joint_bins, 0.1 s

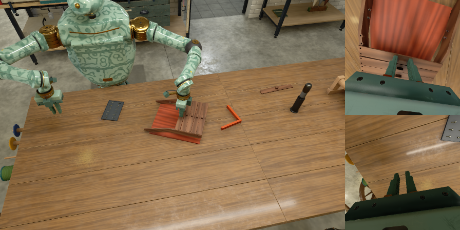R joints 106 53 -90 115 -123 111 -153, 470 -229 162, 1 1 -100, 0 100 1, 17. L joints 78 64 -67 94 115 -110 129, 521 401 89, 2 -1 -100, -91 41 -2, 28. Torso joints 234. Base. Camera 1340 208 1068, -63 11 -77, 17 99 0

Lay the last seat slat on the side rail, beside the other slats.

128 128 128 128 128 128 128 39 130 128 128 128 130 125 129 64 128 128 128 128
